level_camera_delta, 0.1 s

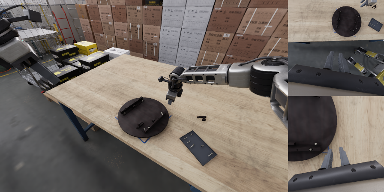R 160 460 503, 3 97 24, 43 -23 88, 22. L -278 180 299, 24 94 24, 70 0 -71, 16. Base. Head -13 40. Camera 550, 0 64 77, 100 0 0

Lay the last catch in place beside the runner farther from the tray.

R542500487493488488500 L500500500 B500500500
